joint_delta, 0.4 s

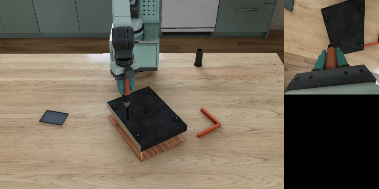R joints 4 36 8 88 -6 57 -22, 531 -17 284, -1 0 -100, -46 89 0, 32. Camera 1460 63 1033, -77 -1 -64, -1 100 -1

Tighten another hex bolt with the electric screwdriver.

R471613534292470598399468
